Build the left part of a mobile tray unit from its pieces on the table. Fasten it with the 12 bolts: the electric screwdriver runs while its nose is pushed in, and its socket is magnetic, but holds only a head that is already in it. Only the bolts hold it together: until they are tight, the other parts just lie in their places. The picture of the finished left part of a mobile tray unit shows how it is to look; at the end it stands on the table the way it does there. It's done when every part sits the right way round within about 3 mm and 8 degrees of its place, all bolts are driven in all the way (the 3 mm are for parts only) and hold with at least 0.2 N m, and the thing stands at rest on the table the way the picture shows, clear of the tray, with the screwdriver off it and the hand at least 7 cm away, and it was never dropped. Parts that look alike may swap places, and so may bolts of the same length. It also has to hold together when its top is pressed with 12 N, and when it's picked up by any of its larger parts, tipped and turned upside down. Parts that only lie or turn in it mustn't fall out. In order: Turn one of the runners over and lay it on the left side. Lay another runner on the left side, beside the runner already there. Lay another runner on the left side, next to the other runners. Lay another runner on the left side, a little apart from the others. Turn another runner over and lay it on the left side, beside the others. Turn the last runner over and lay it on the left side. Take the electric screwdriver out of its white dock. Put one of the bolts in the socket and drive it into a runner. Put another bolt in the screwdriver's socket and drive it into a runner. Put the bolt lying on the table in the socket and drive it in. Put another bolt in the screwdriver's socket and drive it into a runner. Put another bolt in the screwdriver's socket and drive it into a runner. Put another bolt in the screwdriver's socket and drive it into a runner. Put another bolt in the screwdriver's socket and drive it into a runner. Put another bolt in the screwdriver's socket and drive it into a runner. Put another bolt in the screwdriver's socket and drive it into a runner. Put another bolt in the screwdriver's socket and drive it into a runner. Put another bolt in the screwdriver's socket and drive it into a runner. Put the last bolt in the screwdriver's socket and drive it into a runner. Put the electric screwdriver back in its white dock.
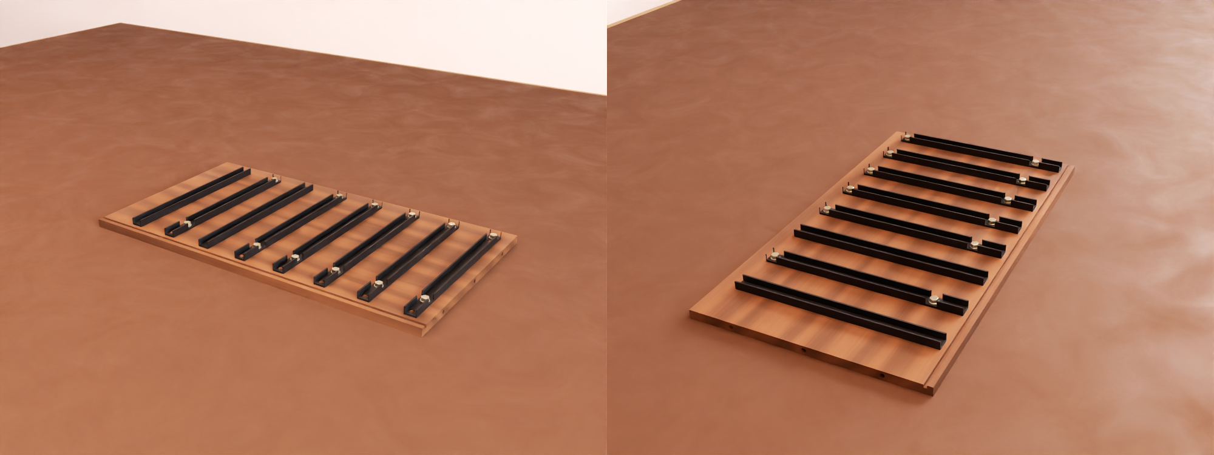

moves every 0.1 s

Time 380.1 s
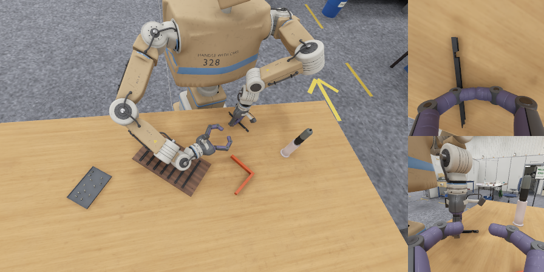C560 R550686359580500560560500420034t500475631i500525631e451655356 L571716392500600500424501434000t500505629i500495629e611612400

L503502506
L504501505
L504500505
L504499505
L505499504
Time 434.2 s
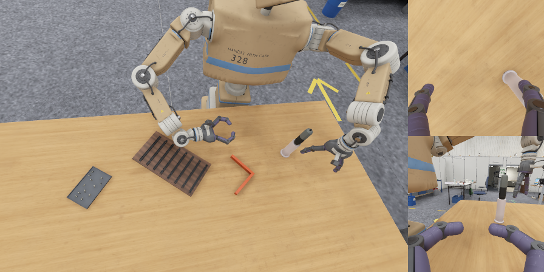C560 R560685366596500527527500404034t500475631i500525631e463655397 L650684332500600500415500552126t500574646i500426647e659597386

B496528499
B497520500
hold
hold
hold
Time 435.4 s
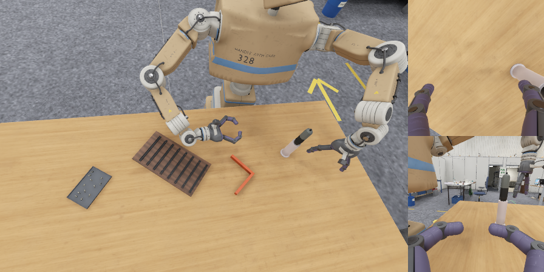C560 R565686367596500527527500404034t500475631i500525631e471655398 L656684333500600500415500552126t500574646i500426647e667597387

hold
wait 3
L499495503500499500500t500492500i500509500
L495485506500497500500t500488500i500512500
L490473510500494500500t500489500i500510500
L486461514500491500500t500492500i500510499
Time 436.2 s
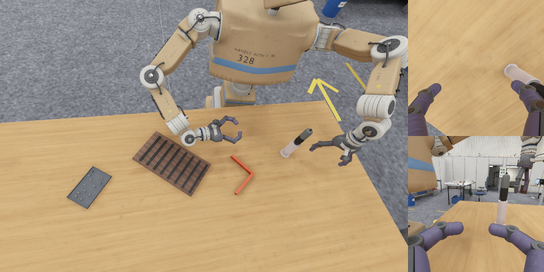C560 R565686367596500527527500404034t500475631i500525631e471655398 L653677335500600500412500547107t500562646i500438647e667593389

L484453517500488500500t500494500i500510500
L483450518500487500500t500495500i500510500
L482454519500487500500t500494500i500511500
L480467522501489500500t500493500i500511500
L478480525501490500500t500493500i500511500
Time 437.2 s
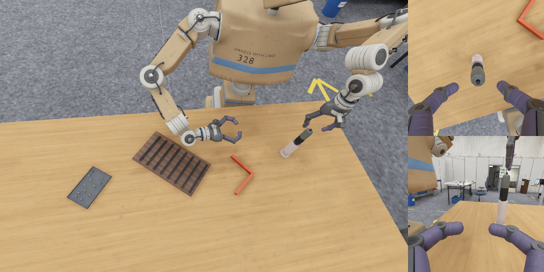C560 R565686367596500527527500404034t500475631i500525631e471655398 L631655354500600499401500515057t500539646i500466647e665577400

Lt500498500i500507499
L501499501500500500500t500494499i500513498
Lt500498500i500499500
Lt500498500
hold
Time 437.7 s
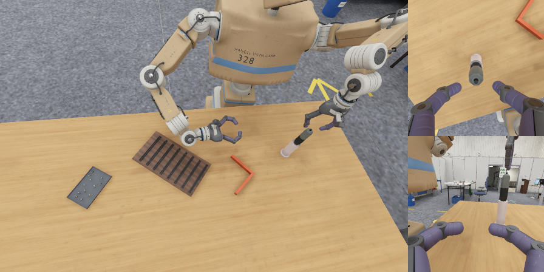C560 R565686367596500527527500404034t500475631i500525631e471655398 L631655355500600499401500515049t500534646i500469647e665577400

hold
hold
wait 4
L500504502501499500500
L499515501502499500500
L498526500502499500500
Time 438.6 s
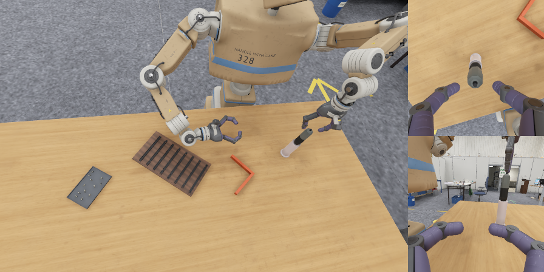C560 R565686367596500527527500404034t500475631i500525631e471655398 L631659354500600501401500514050t500534646i500467647e665579398

L498534500
L499539501
L500540501
L500538502
L501532502
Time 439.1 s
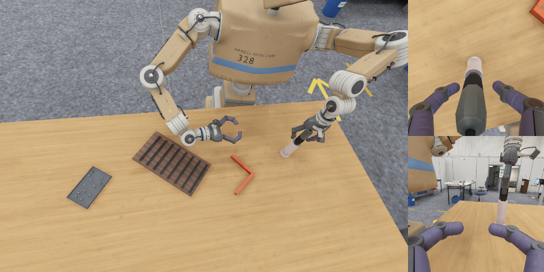C560 R565686367596500527527500404034t500475631i500525631e471655398 L630680354500600502401500514050t500534646i500467647e667590391

L501520502
L501509502
hold
hold
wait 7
L502499502
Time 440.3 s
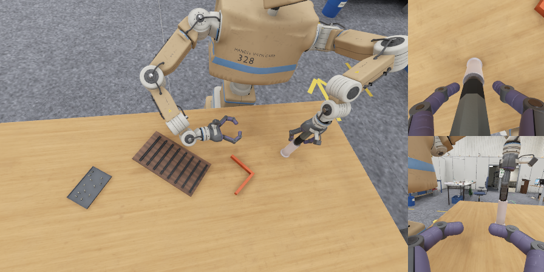C560 R565686367596500527527500404034t500475631i500525631e471655398 L630684355500600502401500514050t500534646i500467647e667593389

L504500502
L504501501
L504502501
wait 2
L501499501
hold
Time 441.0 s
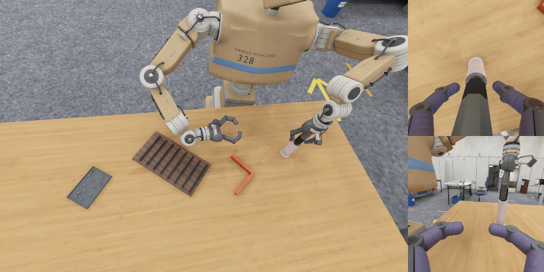C560 R565686367596500527527500404034t500475631i500525631e471655398 L631684355500600502401500514050t500534646i500467647e668593389

hold
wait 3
L500500501t500496500i500504500
Lt500495500i500505500
Lt500495500i500505500
Lt500495500i500505500
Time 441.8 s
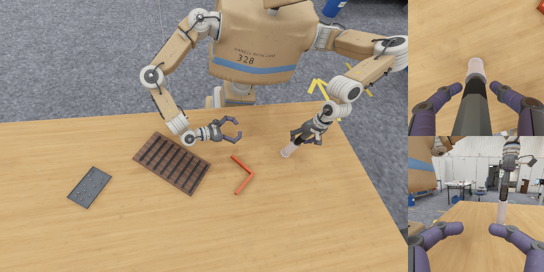C560 R565686367596500527527500404034t500475631i500525631e471655398 L631684355500600502401500514040t500529646i500472647e668593389

Lt500495500i500505500
Lt500495500i500505500
Lt500495500i500505500
Lt500495500i500505500
Lt500495500i500505500
Lt500497499i500505499
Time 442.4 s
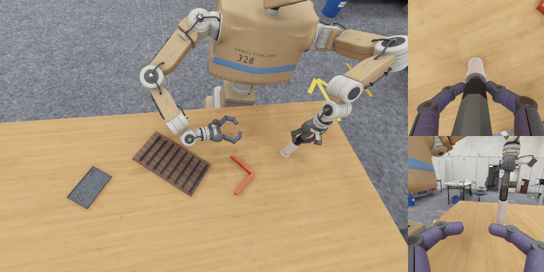C560 R565686367596500527527500404034t500475631i500525631e471655398 L631684355500600502401500514025t500520646i500479647e668593389

Lt500488495i500518493
Lt500480491i500530486
Lt500477489i500534482
Li500534483
Lt500477490
hold
Li500534483
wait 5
L501492502
L502481503
L501467503
L499460502
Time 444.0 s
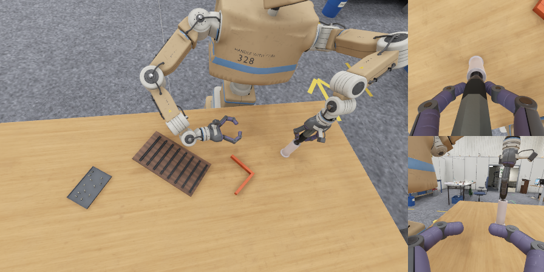C560 R565686367596500527527500404034t500475631i500525631e471655398 L631677355500600502401500513023t500519646i500480646e669589392

L499457501
L501459501
L502459501
L501460501
L492467508e482480515
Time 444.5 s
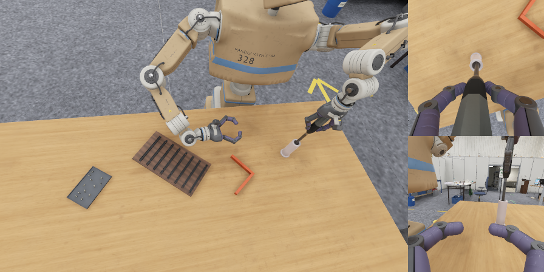C560 R565686367596500527527500404034t500475631i500525631e471655398 L631656355500600502401500514023t500519645i500480646e665578398

L478479518
L469489525
L467496526
L473498522
L480497517
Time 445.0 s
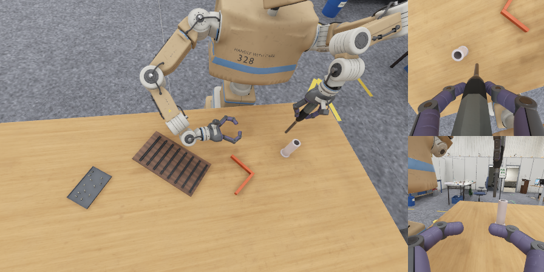C560 R565686367596500527527500404034t500475631i500525631e471655398 L617651365501600501401501514023t500519645i500480646e658574402

L490497510
hold
hold
hold
hold
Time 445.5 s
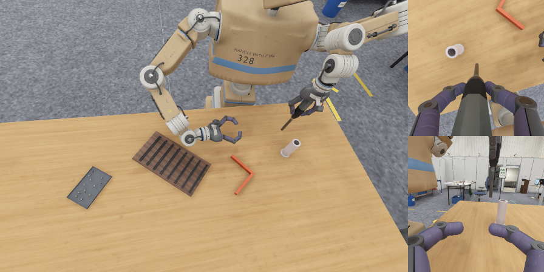C560 R565686367596500527527500404034t500475631i500525631e471655398 L614651367500600502401500514023t500519645i500480646e657574402

hold
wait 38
B501496499
B503485498
B505472496
B507460494
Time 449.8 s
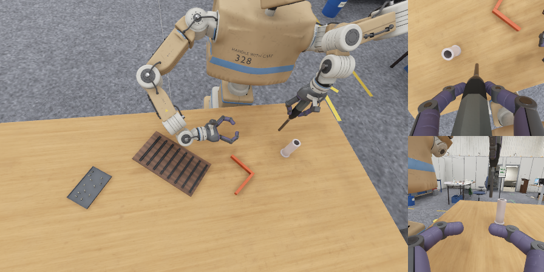C560 R560685366596500527527500404034t500475631i500525631e465655398 L609651365500600502401499514023t500519645i500479646e651574400

B508450492
B510442491
B511438490
B511438490
B510439490
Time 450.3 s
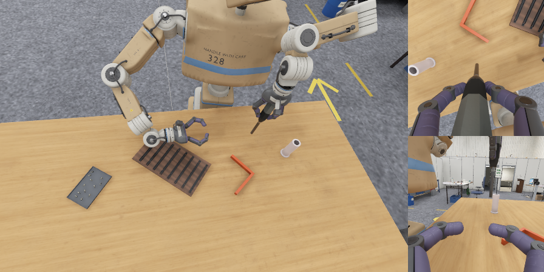C560 R526686361597500524524500403034t500475631i500525631e433655396 L574651359500600502402500517023t500519645i500480646e619574393

L501498502 B509445491
B508454492
B506464494
B504477496
B502489498
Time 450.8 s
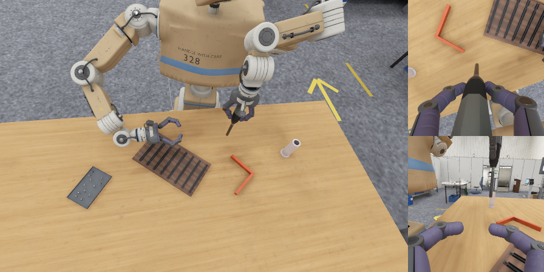C560 R501686359598500521521500402034t500475631i500525631e410655396 L550651355501600502402500520023t500519645i500480646e596574388

B502490499
B504481498
B508468496
B511456494
B513448493
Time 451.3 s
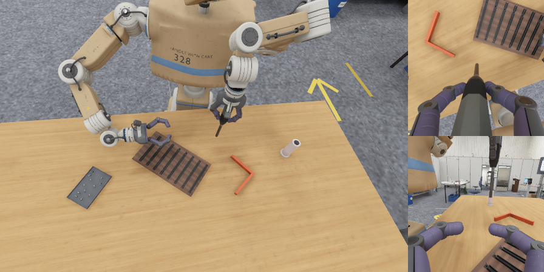C560 R488686356598500520520500402034t500475631i500525631e396655395 L536651353500600502402500521023t500519645i500480646e581574385

B514441491
B515437491
B515438491
B514441492
B513447492
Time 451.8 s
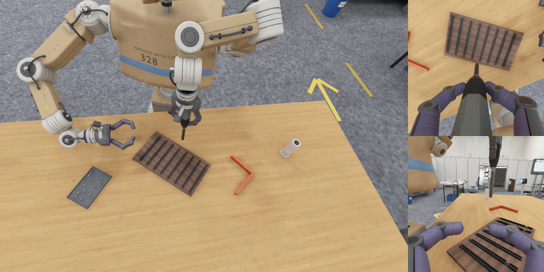C560 R453686352599500517517500401034t500475631i500525631e363655393 L501651347501600502403500524023t500519645i500480646e548574377

B510457494
B507468495
B505481497
hold
hold
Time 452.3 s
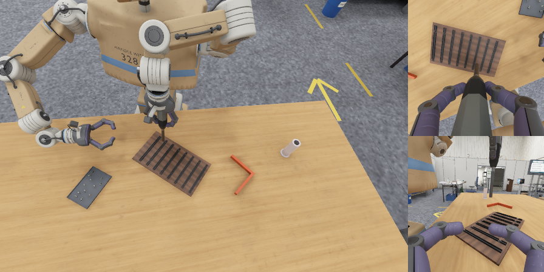C560 R437686350599500515515500401034t500475631i500525631e348655393 L485651344501600502403500526023t500519645i500480646e533574374

hold
hold
hold
hold
hold
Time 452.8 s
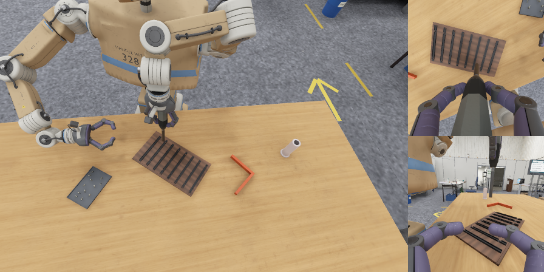C560 R437686350599500515515500401034t500475631i500525631e348655393 L485651344501600502403500526023t500519645i500480646e532574374

hold
hold
hold
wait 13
R501499501499500500500t500505500i500495500
R500500499493499501500t500512500i500488500
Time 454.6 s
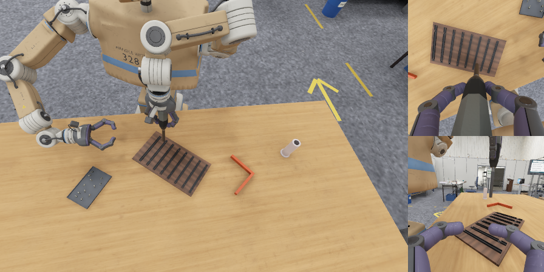C560 R437686350599500515515500401032t500476631i500524631e348655393 L486651344501600502403500526023t500519645i500480646e533574374

R499501497486498503500i500488500
R498501494476498505500t500508500i500495500
R496502491468497507500t500499500i500495500
R496503490463496508500t500499500
R496503490461496508500t500502500
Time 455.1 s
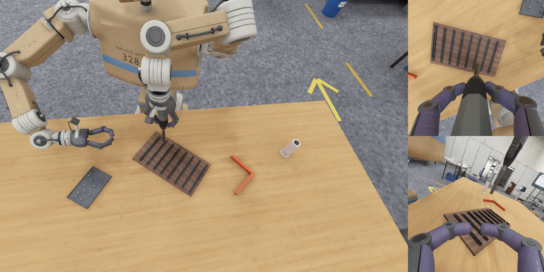C560 R436688346598514517522458412011t500485631i500512631e348648388 L486651344501600502403500526023t500519645i500480646e533574374

R497504490459495508500t500502498i500496498
R496504489459494509500t500505497i500492496
R497503489461491509500t500501500i500501500
R497502489462488509500i500503501
R497503489463486510500i500504502e511474485
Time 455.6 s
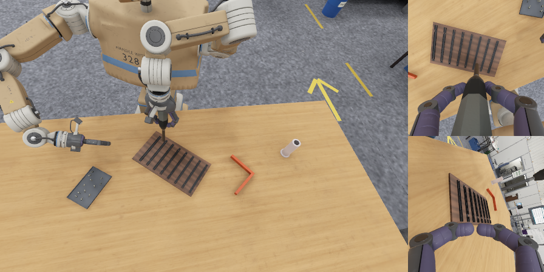C560 R434691340593536512538414465004t500489630i500509630e349637384 L486651344501600502403500526023t500519645i500480646e533574374

R498504489462485511500
R498504490462484511500
R497505490463484510500
R496505489465482511500
R496504488466479512500
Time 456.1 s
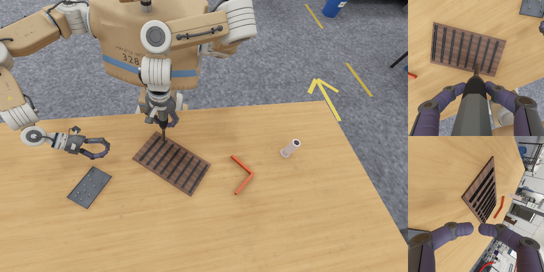C560 R432695334583556507550422537006t500489630i500511630e354625379 L486651344501600502403500526023t500519645i500480646e533574374

R496504489467476512500e517487489
R497504491469475512500e515492491
R497504491469475512500e514492492
R497504490469475513500e513491493 Le498503500
R497504489471473513500e515492492
